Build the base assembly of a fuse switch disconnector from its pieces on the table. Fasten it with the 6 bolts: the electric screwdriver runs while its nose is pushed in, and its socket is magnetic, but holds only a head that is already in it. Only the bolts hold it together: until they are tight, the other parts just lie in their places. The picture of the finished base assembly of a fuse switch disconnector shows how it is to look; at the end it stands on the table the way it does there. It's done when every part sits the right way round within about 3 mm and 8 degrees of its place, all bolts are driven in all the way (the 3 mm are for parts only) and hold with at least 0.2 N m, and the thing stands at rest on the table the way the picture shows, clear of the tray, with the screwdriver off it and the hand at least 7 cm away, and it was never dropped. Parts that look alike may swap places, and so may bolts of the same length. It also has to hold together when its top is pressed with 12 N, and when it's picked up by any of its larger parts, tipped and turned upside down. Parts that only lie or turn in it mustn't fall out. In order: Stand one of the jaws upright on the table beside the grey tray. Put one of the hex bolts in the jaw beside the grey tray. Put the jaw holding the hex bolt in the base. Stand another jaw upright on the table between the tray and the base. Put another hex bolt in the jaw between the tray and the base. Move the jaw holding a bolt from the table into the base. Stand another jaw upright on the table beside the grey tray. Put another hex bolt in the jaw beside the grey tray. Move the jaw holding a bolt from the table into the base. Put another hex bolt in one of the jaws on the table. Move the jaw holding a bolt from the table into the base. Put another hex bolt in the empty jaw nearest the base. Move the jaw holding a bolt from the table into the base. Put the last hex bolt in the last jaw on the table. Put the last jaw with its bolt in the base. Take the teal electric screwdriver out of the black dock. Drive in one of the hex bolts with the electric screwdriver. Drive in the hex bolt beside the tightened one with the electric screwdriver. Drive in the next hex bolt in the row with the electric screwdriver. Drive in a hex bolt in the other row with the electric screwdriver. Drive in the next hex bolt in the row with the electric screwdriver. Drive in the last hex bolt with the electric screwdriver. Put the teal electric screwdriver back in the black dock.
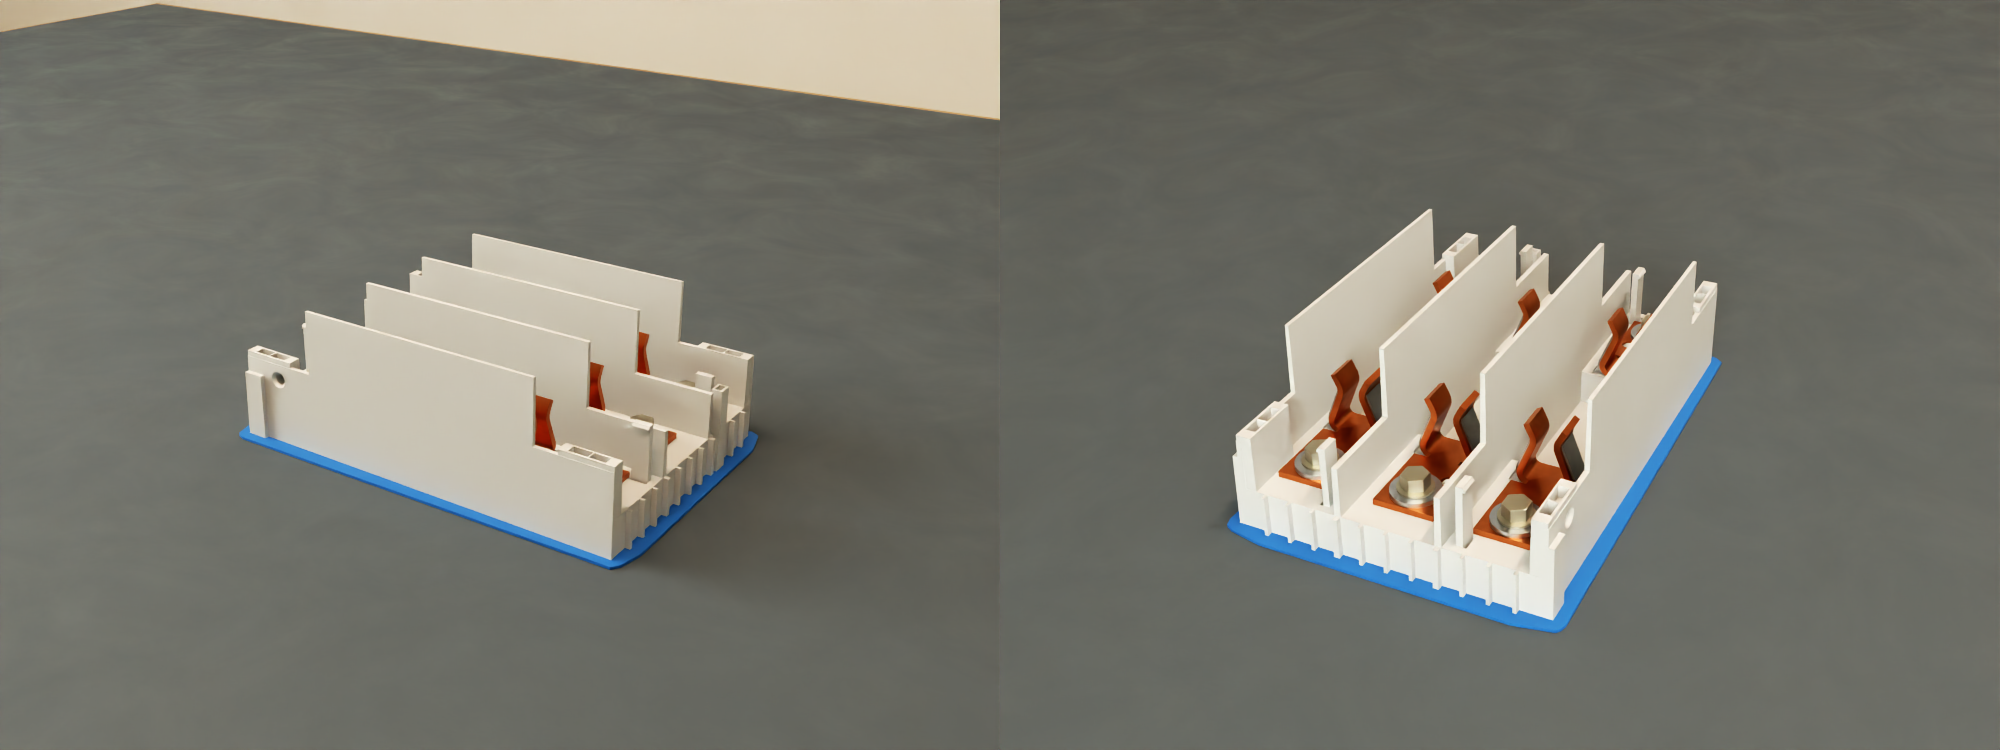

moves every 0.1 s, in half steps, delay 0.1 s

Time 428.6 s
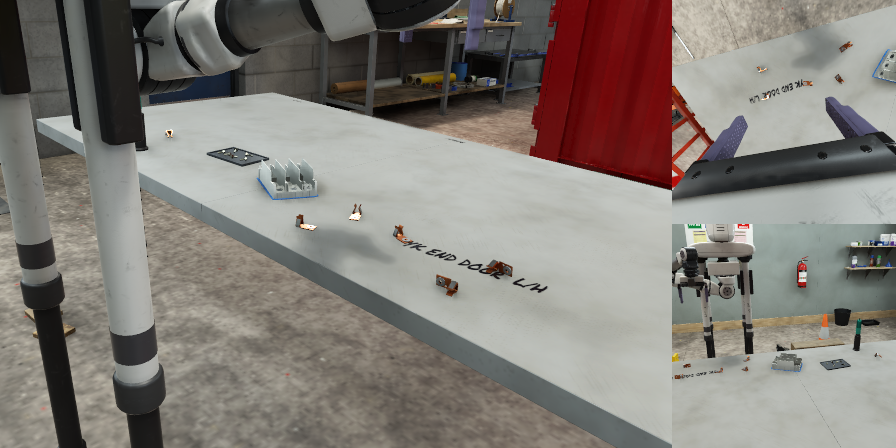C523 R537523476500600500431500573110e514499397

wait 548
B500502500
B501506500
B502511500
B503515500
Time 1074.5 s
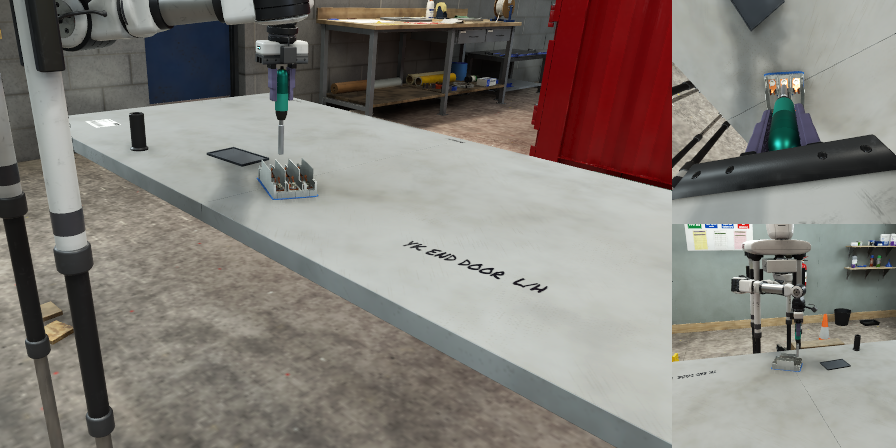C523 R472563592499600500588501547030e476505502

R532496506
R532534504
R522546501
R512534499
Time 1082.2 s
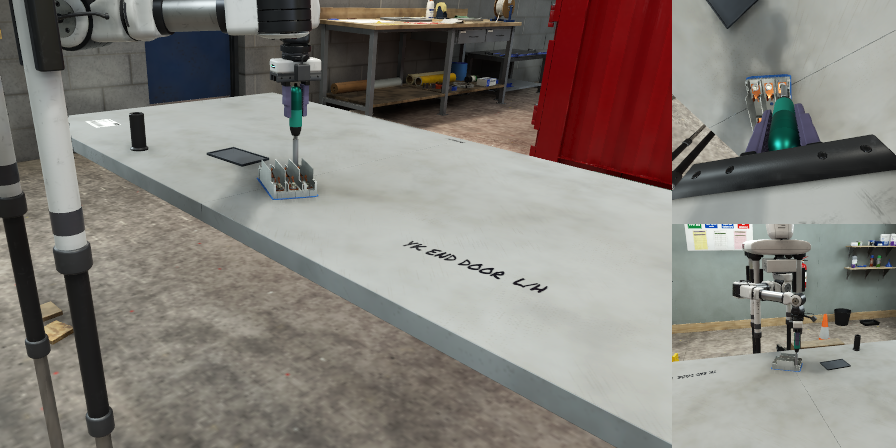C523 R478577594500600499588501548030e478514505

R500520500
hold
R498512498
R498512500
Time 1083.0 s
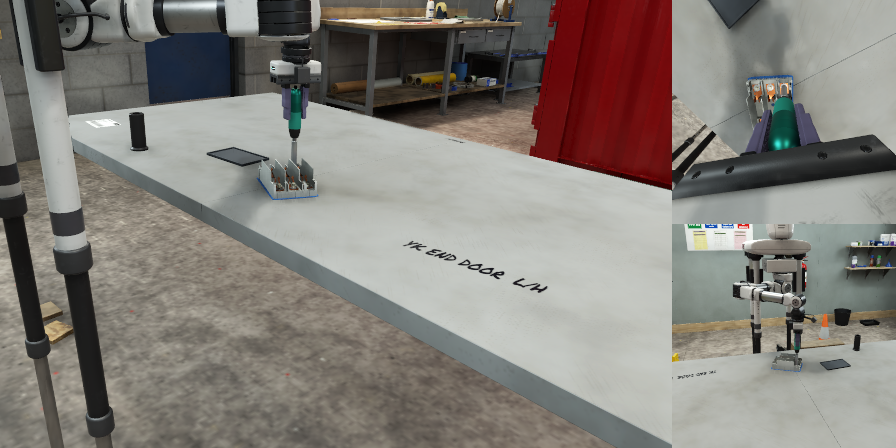C523 R478578594500600499588500548030e478515504

hold
hold
R498514500
R498514498
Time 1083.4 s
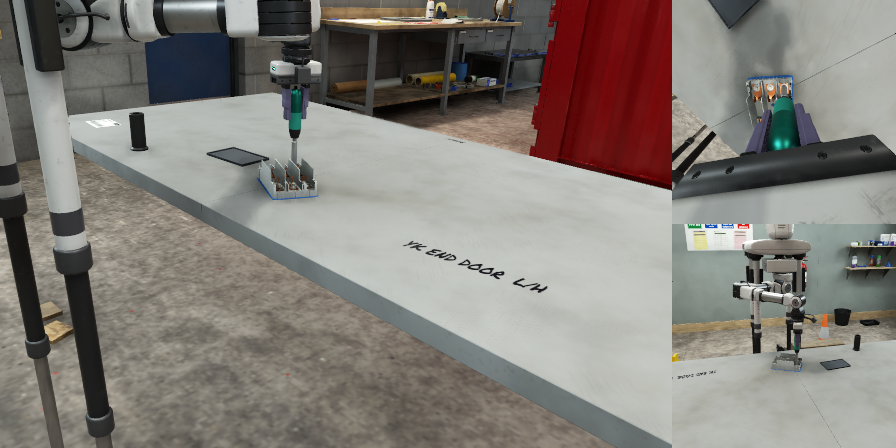C523 R478579594499600499588501548030e478515505

hold
hold
R498514500
hold
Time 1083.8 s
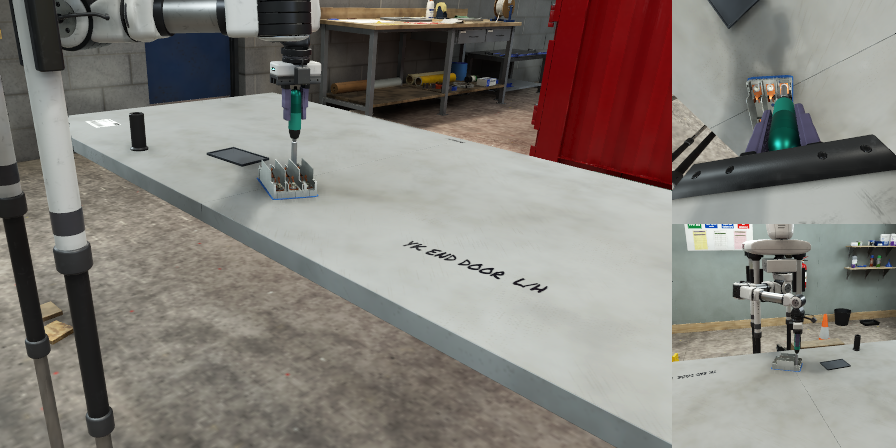C523 R478579594500600500588500548030e478515504

R498514500
R498516500
R498516498
hold
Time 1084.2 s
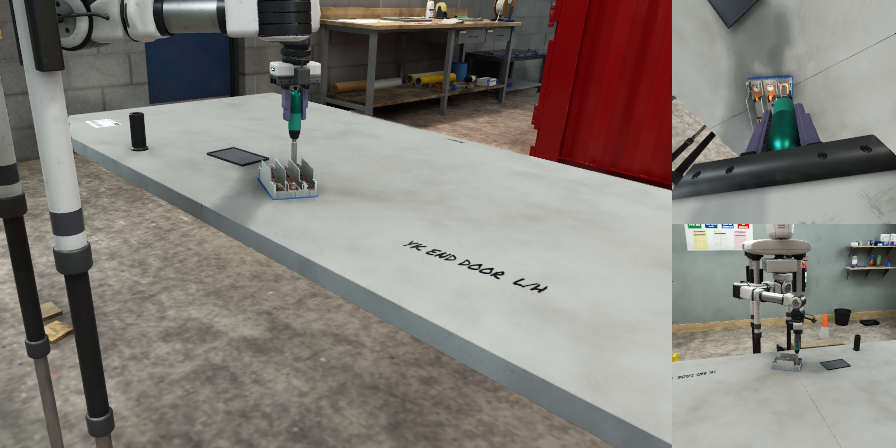C523 R478579594500600499588500548030e478515504

hold
hold
hold
R498514500
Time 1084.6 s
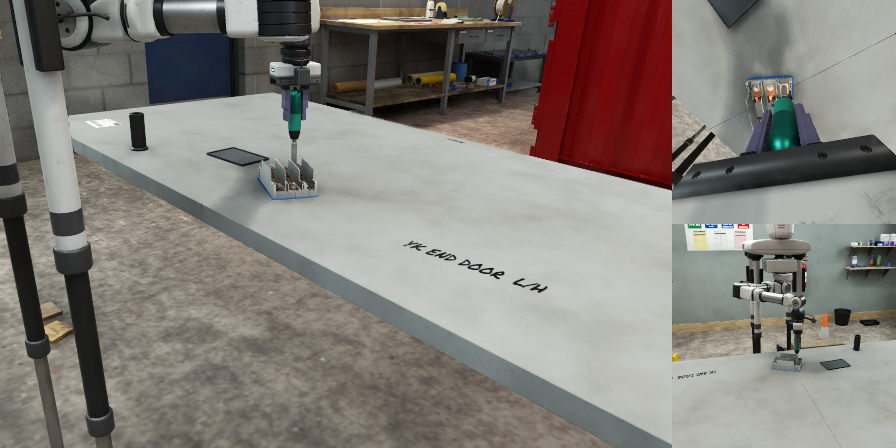C523 R478579594500600500588500548030e478515504

hold
hold
hold
hold
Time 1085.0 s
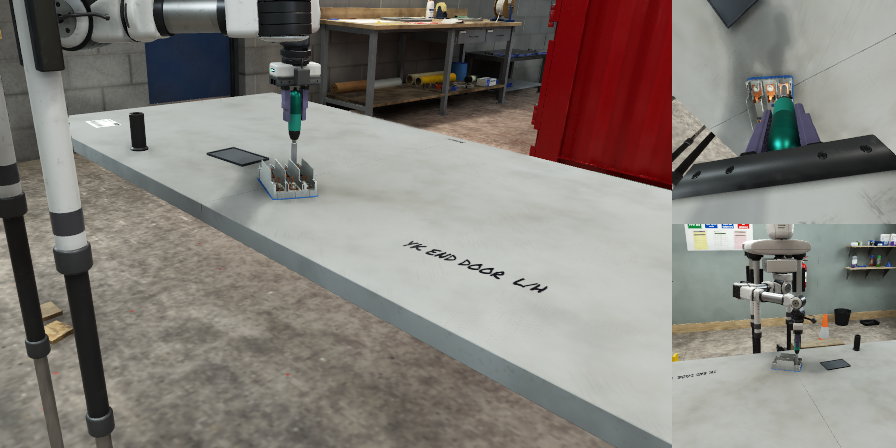C523 R478579594500600499588500548030e478515504

hold
hold
hold
hold
